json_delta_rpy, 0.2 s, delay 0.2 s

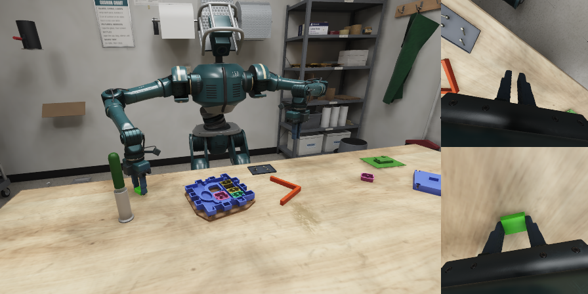R 445 -414 21, 1 0 -100, 78 63 1, 39. L 351 288 138, 0 0 -100, -36 93 0, 13. Base. Camera 1241 -264 466, -92 20 -35, 22 98 -2

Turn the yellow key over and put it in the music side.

{"right": {"position": {"x": -0.1, "y": 2.9, "z": 28.3}, "rotation": {"roll": 0.9, "pitch": 0.4, "yaw": -0.5}, "grip": 0.26}, "left": {"position": {"x": 5.9, "y": -19.3, "z": 3.4}, "rotation": {"roll": -7.8, "pitch": 2.0, "yaw": 6.2}, "grip": 0.12}}
